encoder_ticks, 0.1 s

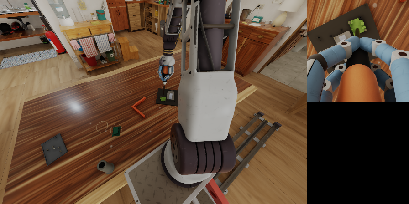R joints 31 32 103 3 58 -57, 713 -247 939, -17 16 -97, 90 42 -9, 0, tips 20 -3 146, 18 8 146, -18 6 146, -18 -6 146. Torso joints 406. Base. Head -34 50. Camera 277 147 1373, 53 -36 -77, -56 -83 0
2404,2418,3218,2086,2709,1395,0,20,-3,146,18,8,146,-18,6,146,-18,-6,146,406,0,0,2048,1660,2617

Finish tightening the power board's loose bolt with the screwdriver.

2396,2333,3346,2062,2573,1578,0,18,8,140,18,-8,138,-18,-10,137,-18,10,138,406,0,0,2048,1661,2617
